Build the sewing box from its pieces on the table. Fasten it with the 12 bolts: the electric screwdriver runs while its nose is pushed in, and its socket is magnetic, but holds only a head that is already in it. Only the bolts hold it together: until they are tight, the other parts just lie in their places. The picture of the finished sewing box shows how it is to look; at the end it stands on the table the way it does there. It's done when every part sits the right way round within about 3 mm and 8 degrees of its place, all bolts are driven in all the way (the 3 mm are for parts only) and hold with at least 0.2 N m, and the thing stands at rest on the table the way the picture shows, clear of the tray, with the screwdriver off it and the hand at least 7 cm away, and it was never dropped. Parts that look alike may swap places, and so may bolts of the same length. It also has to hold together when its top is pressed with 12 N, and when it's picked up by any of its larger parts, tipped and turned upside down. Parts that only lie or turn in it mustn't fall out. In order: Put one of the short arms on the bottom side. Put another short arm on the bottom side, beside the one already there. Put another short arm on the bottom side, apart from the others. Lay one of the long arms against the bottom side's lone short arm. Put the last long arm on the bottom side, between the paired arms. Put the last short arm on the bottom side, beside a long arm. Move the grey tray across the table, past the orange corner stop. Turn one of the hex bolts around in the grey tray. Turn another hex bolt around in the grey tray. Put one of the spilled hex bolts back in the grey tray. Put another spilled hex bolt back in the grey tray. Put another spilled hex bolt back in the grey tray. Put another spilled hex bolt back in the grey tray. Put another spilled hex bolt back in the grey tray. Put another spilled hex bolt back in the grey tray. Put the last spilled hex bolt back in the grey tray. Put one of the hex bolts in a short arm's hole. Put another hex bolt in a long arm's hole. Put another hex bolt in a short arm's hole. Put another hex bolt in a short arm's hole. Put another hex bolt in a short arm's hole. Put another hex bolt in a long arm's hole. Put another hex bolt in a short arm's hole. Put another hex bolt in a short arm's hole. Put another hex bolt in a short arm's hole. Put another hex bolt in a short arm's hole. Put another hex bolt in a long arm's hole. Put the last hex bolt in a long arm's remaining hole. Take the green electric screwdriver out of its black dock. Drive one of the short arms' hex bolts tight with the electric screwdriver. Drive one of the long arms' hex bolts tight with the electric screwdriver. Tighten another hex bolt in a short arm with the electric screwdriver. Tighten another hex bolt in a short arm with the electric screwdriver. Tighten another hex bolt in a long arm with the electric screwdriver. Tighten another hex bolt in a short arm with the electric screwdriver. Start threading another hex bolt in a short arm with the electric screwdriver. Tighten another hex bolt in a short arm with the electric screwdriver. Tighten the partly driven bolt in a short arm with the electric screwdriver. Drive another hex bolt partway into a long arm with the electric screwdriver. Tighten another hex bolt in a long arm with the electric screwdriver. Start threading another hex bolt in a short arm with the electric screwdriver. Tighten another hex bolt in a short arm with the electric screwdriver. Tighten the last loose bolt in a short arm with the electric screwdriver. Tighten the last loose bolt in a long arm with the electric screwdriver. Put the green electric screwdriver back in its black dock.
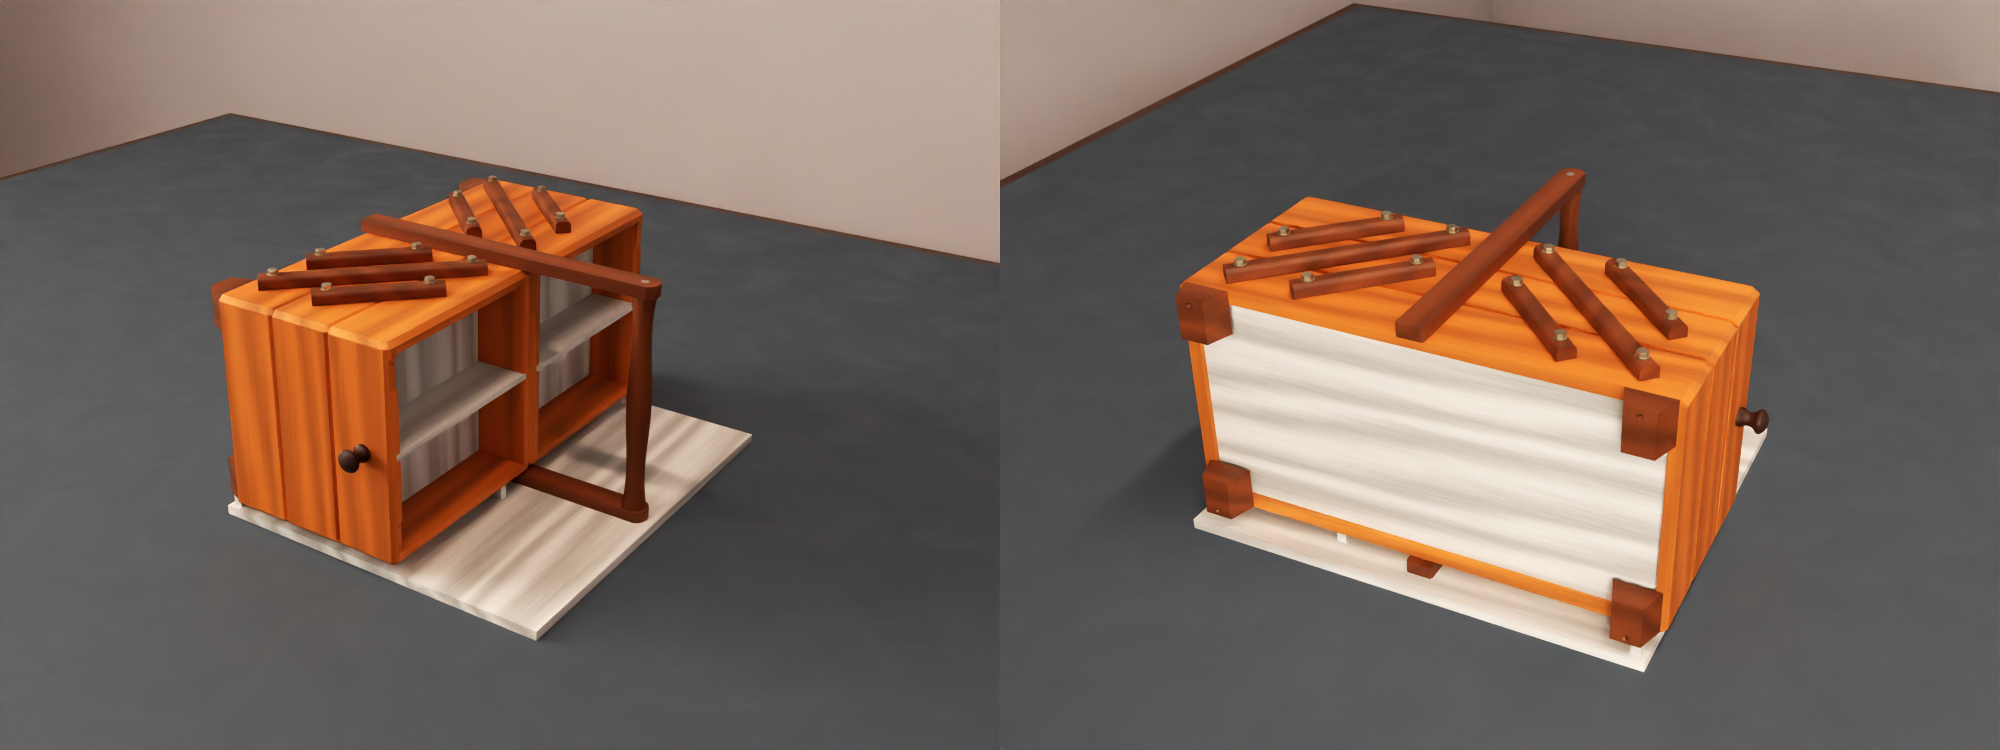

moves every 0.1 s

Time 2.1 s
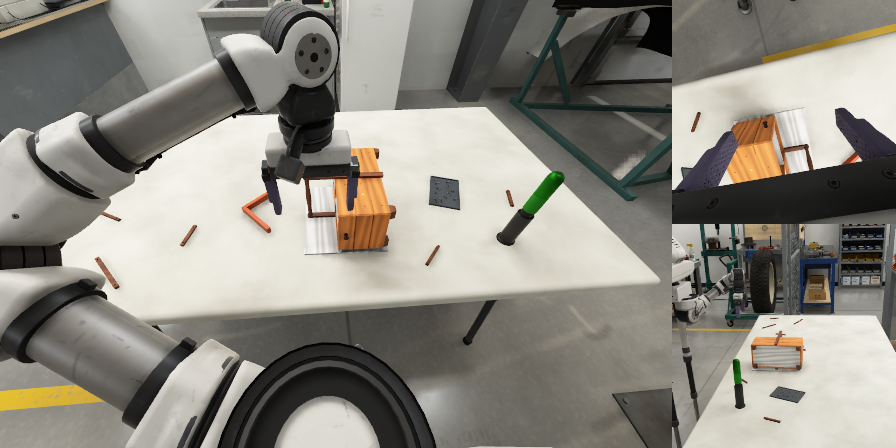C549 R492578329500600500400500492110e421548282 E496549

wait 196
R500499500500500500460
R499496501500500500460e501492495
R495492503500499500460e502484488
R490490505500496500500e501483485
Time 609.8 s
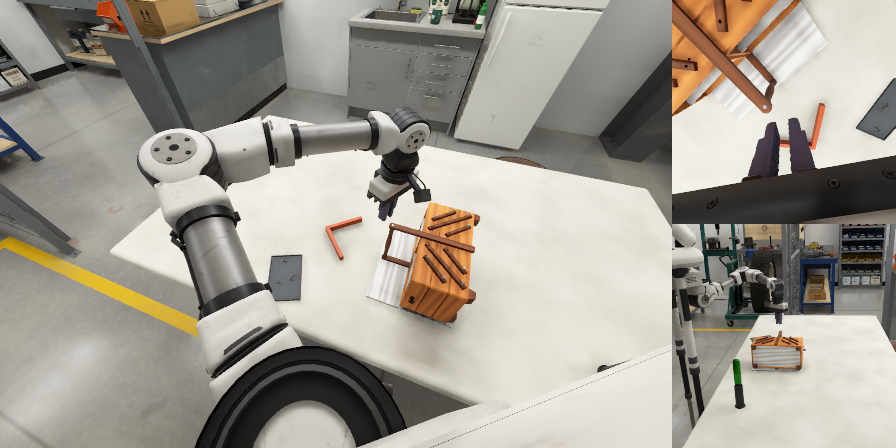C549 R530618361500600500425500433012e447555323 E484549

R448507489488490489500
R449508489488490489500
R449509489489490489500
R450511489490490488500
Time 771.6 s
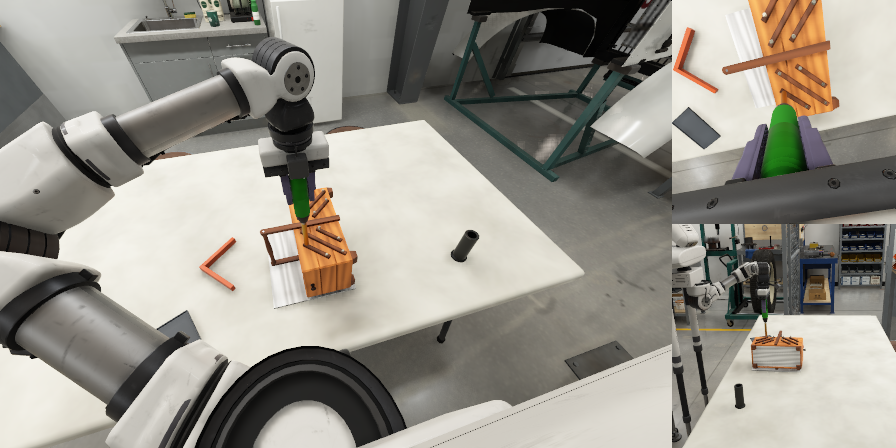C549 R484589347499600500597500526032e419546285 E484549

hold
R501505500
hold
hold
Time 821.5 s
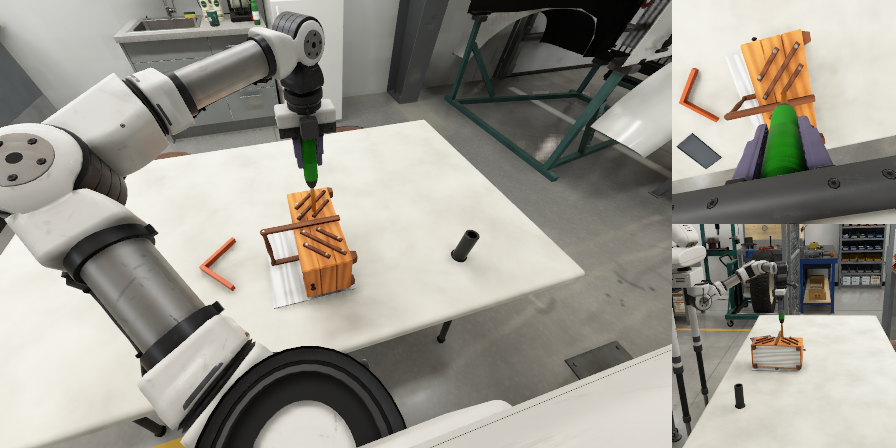C549 R487587373500600500597500526032e432541302 E484549

R501503501
R501504501
R500503501
hold
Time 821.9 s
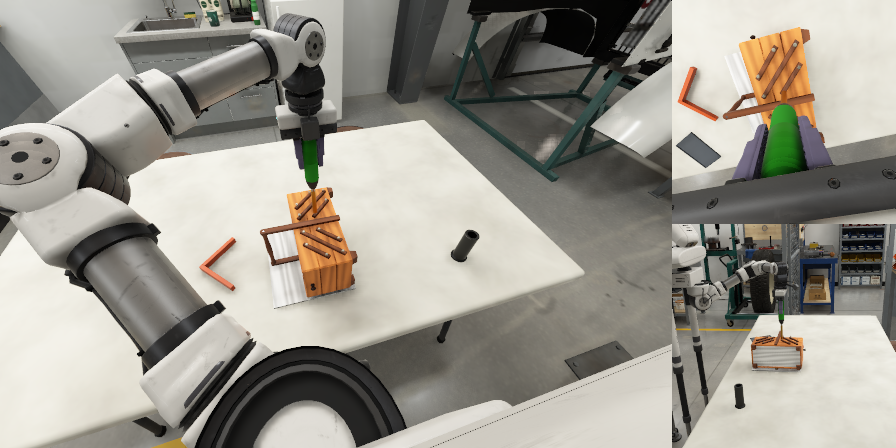C549 R487588373500600499597500526032e432542303 E484549

R499502501
hold
hold
hold
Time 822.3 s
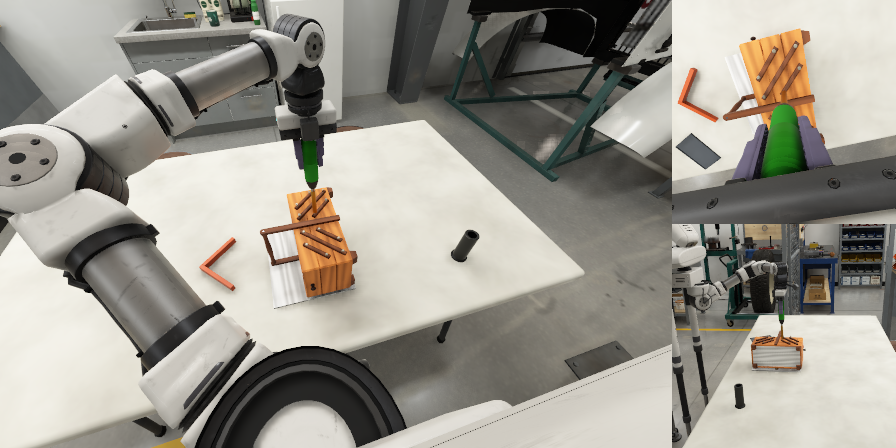C549 R487588373500600500597500526032e432542302 E484549

hold
hold
hold
hold
hold
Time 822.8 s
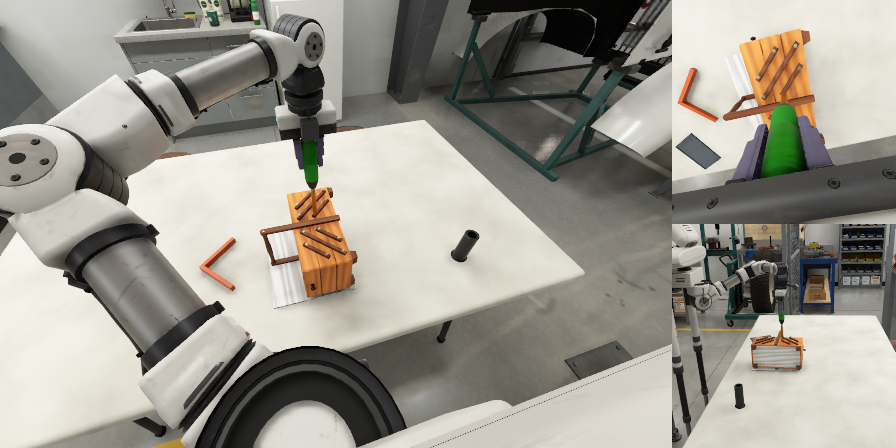C549 R487588373500600500597500526032e432542302 E484549

R499503500
R499504501
R499504501
hold
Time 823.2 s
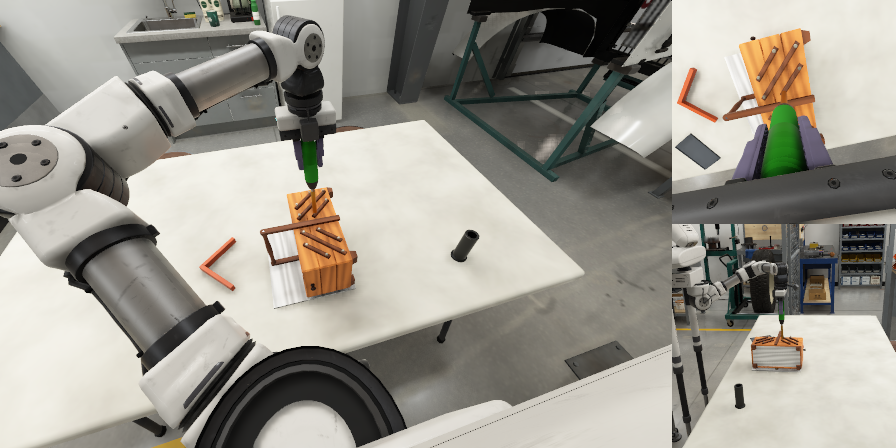C549 R487588373500600500597500526032e432542302 E484549

hold
hold
hold
hold
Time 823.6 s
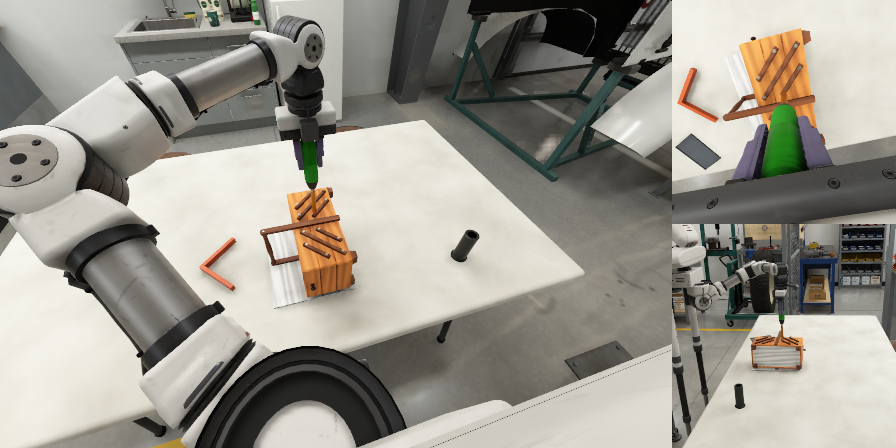C549 R487588373500600500597500526032e432542302 E484549

hold
hold
hold
hold
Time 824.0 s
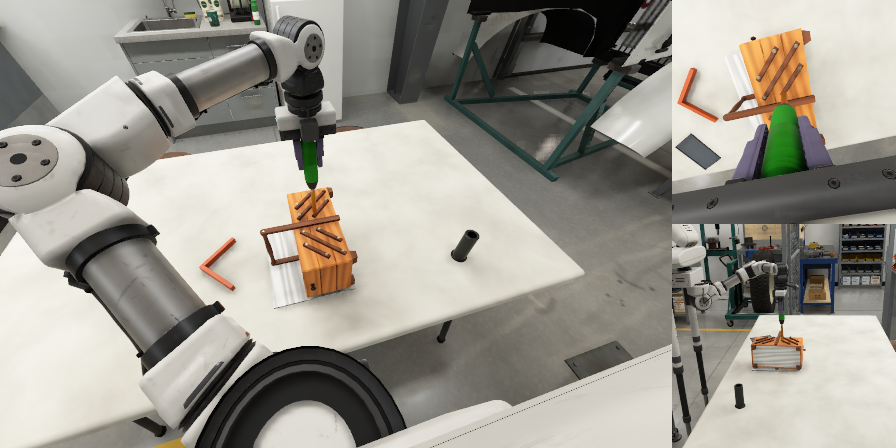C549 R487588373500600500597500526032e432542302 E484549

hold
hold
hold
hold
hold
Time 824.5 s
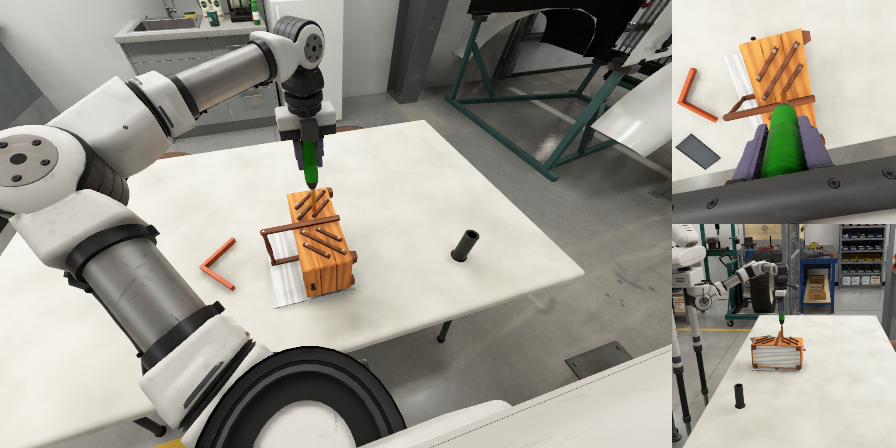C549 R487588373500600500597500526032e432542302 E484549

R500504500
R500505500
hold
R499504501
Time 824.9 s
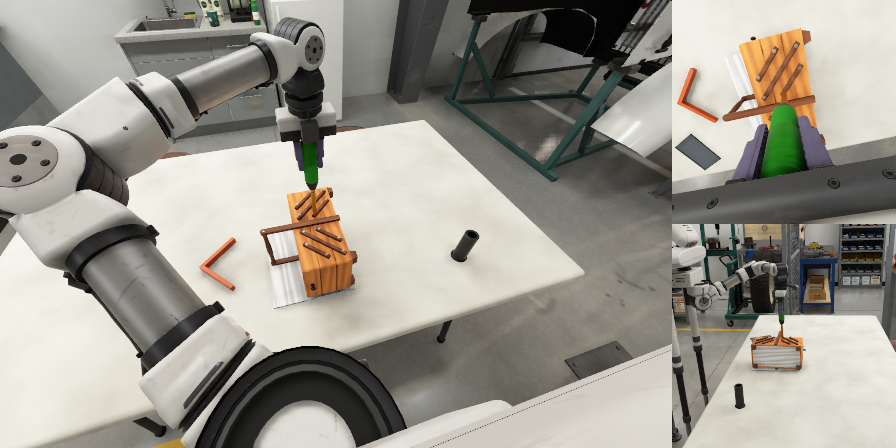C549 R487589373500600500597500526032e432542302 E484549

R499505501
hold
R500505500
hold
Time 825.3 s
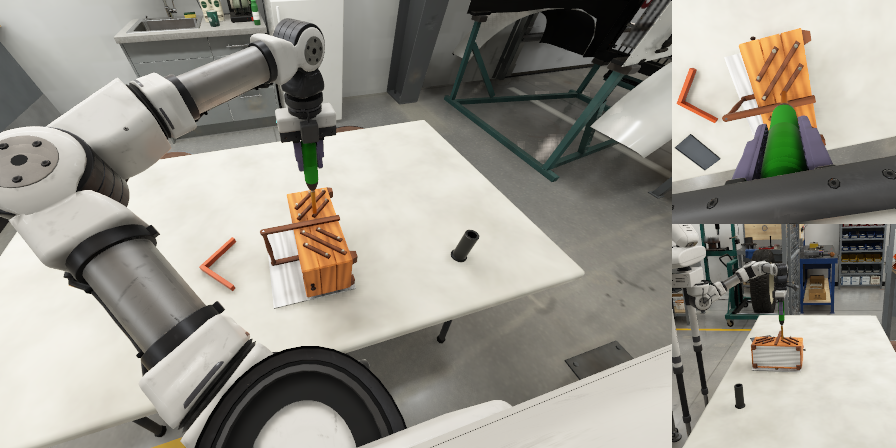C549 R487589373500600500597500526032e432542302 E484549

R500505501
R499505501
hold
R499506500
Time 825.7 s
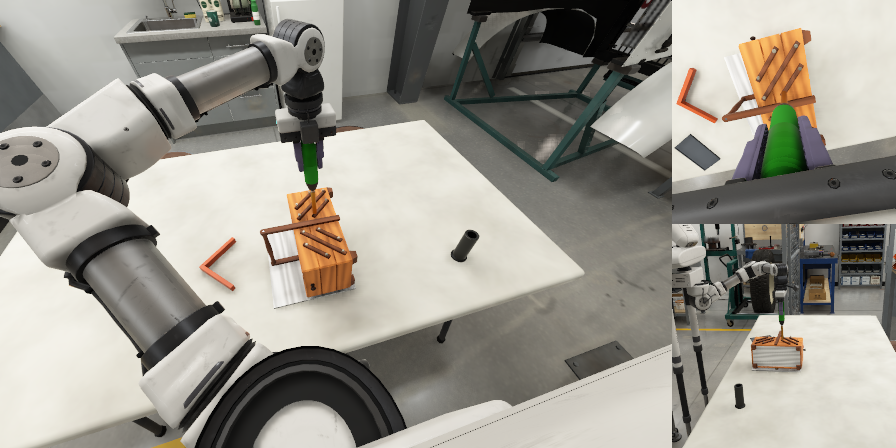C549 R487589373500600500597500526032e432542303 E484549

hold
hold
hold
hold
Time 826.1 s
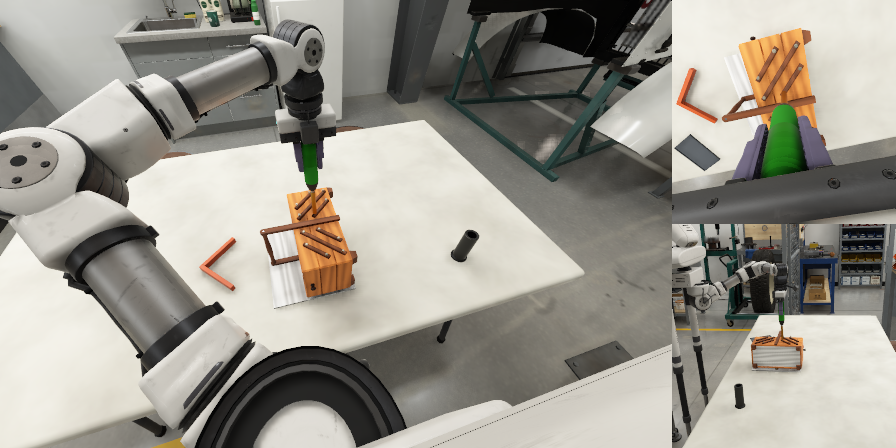C549 R487589373500600500597499526032e432542302 E484549

hold
R500506501
hold
hold
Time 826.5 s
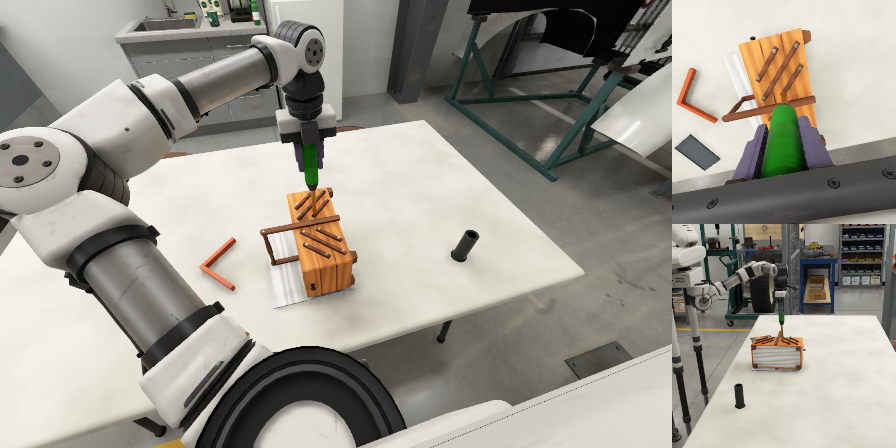C549 R487590373500600500597500526032e432542303 E484549

hold
hold
hold
hold
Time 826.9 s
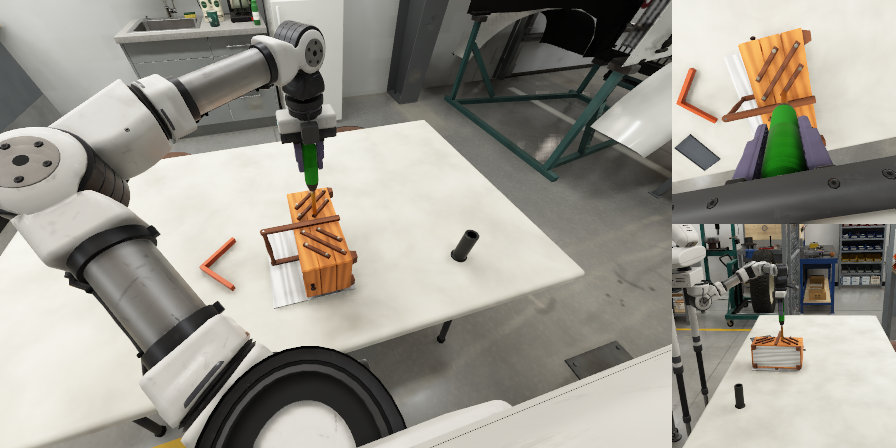C549 R487590373500600500597500526032e432542303 E484549

R499506501
hold
hold
hold
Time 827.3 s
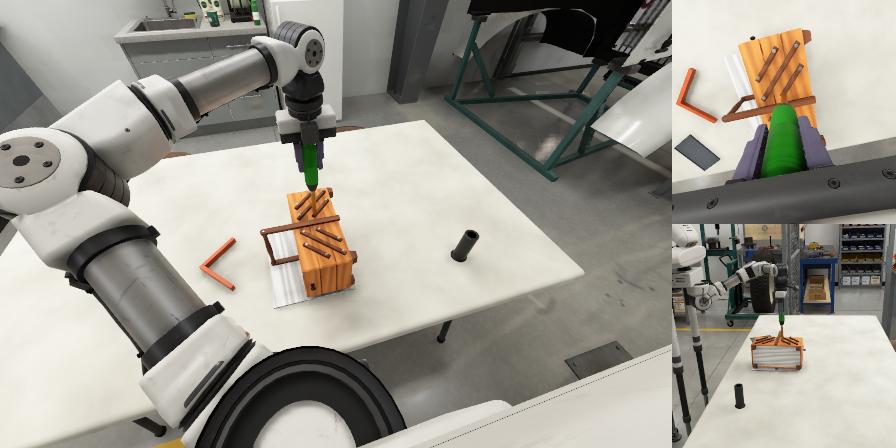C549 R487590373500600500597500526032e432543303 E484549

hold
R500506500
hold
hold
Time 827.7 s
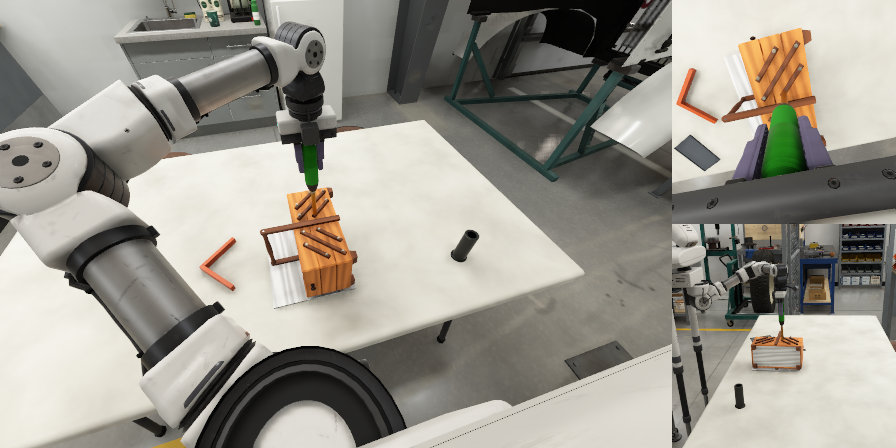C549 R487590373500600500597500526032e432543303 E484549

R499506501
hold
hold
hold
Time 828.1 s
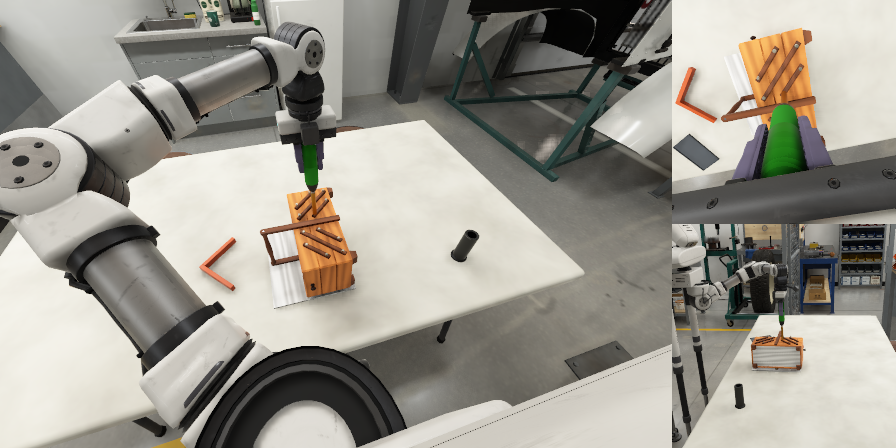C549 R487590373500600500596500527032e432543303 E484549

hold
hold
hold
hold
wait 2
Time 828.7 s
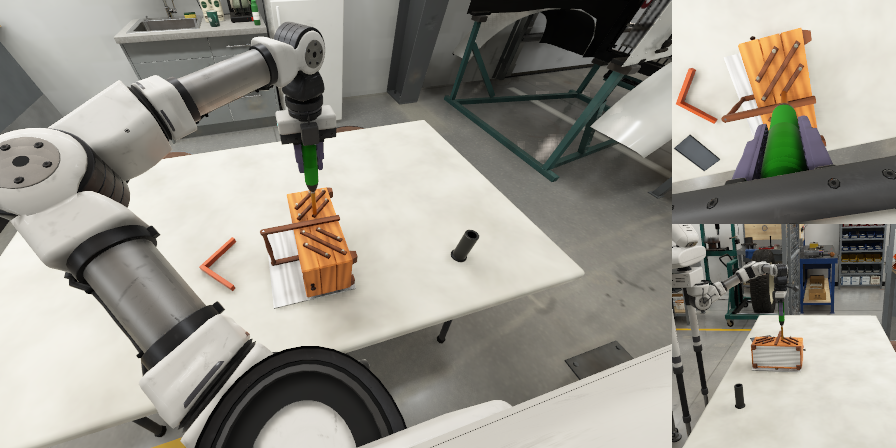C549 R487590373500600500597500526032e432543303 E484549

Re505482493
hold
R500504500
R500501500e498506502
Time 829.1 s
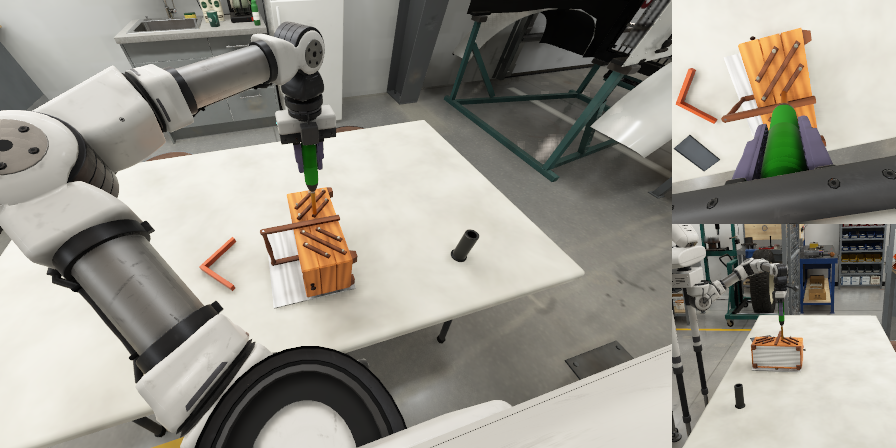C549 R487590373500600500597500526032e433538301 E484549

R499495500e496511504
R499490500
R499488501
R501486501
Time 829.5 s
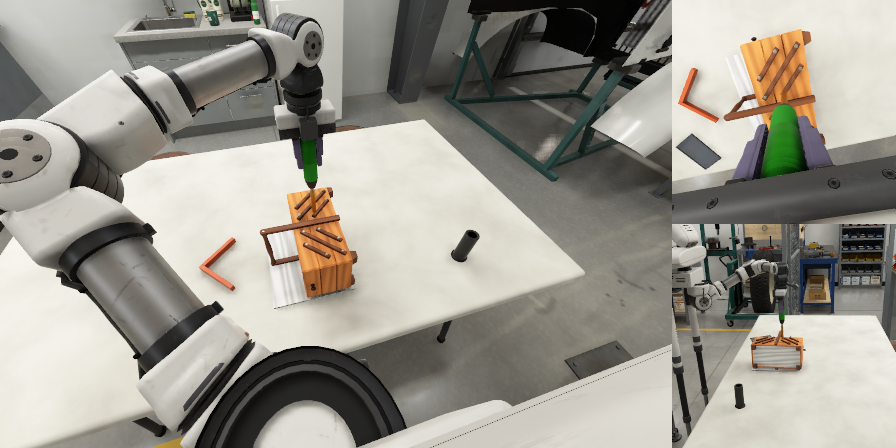C549 R487588373501600500597499526032e432540301 E484549

R504490504
R508494509
R511497514
R514498517
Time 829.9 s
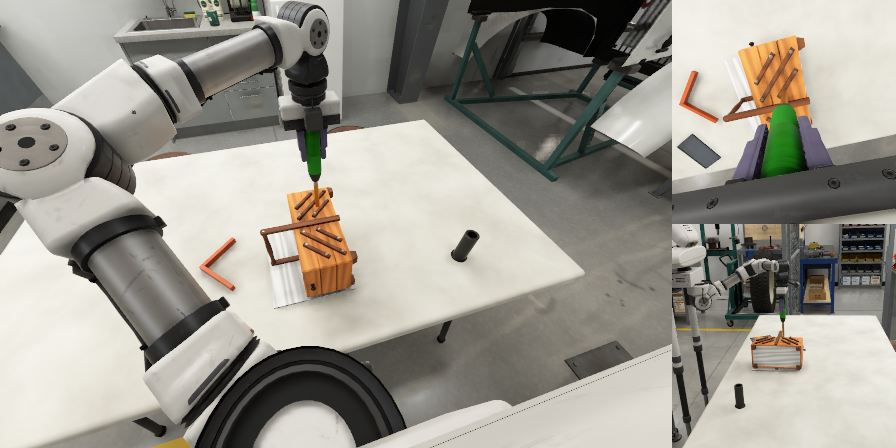C549 R490584376500600500597500526032e436539305 E484549

R514499516
R512500514
R508501510
R505501506
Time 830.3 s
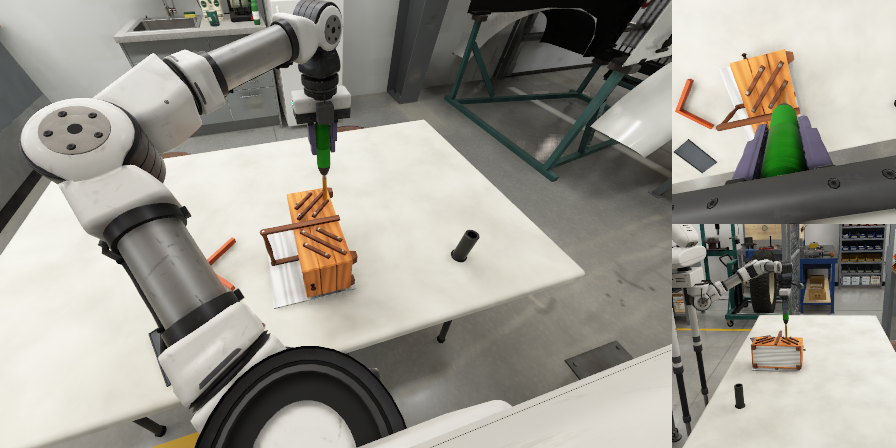C549 R494584382500600500597500526032e441539310 E484549

R502501503
R501500501
R500499500
hold
hold
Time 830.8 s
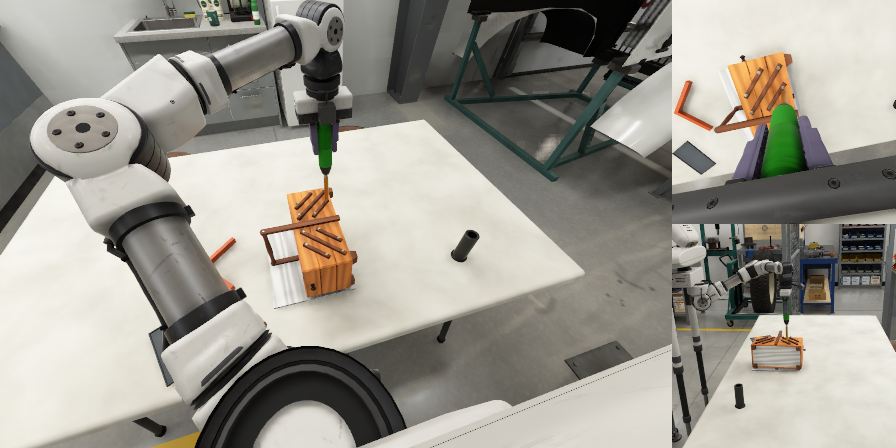C549 R495585383500600500597500526032e442539311 E484549

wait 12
R500499500
R499500502
R499501504
R499502505
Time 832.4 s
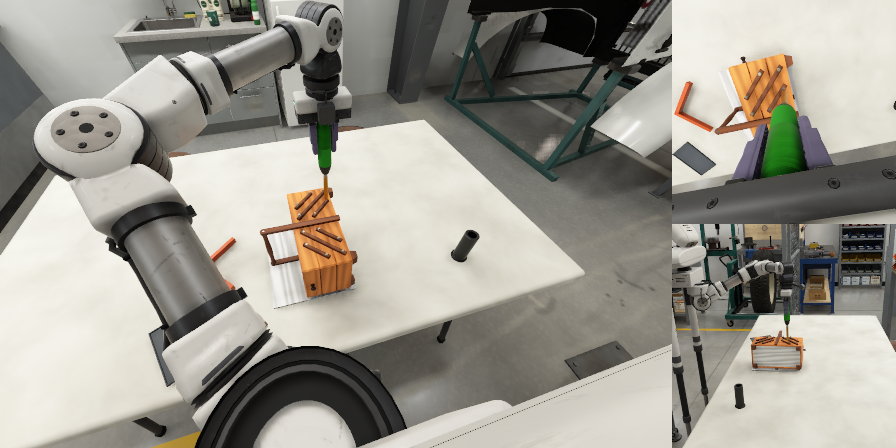C549 R495586384500600500597500526032e442540311 E484549

R499502505
R499502503
R499502502
R500503500
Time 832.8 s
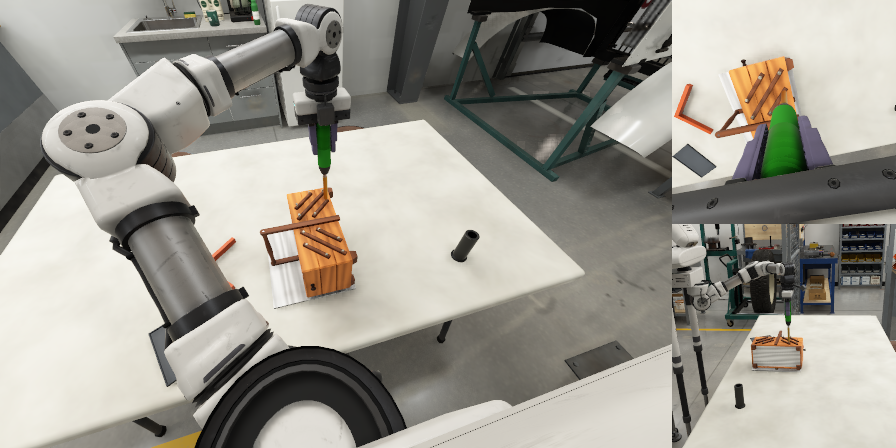C549 R494587385500600500597500526032e442541312 E484549

R500503500
R500503500
R499503500
hold
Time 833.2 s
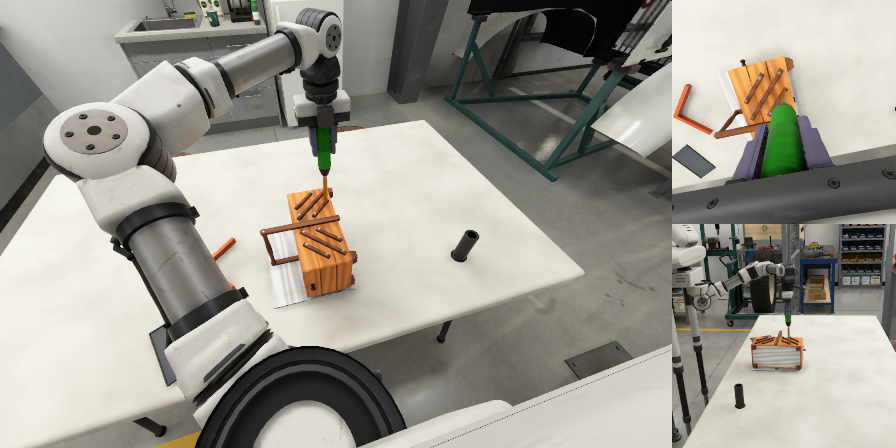C549 R494588385500600500597500526032e442541313 E484549

hold
hold
hold
hold
